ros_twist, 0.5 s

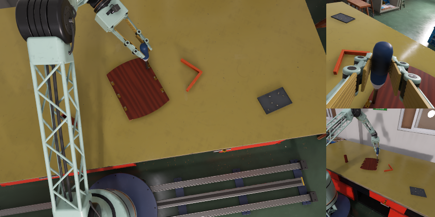R 714 -294 200, -66 -58 -47, -66 75 0, 35. Base. Camera 107 -308 1235, 30 -3 -95, -14 -99 -1

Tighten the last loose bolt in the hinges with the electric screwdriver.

twist: {linear: {x: 0.002, y: -0.003, z: -0.004}, angular: {x: 0.00, y: 0.00, z: 0.00}}
gripper: {position: 0.026}
cmd_vel: {linear: {x: 0.000, y: 0.000}, angular: {z: 0.000}}
